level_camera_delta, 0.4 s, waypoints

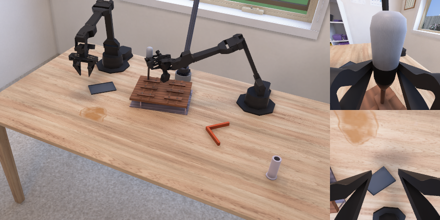R -389 929 1577, 0 100 0, -97 0 24, 48. L -54 884 1690, -68 23 70, 72 1 70, 36. Camera 1085, 2 59 81, 100 -4 0

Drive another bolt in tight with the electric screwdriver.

R500500500500500501499 L502500500500500500491
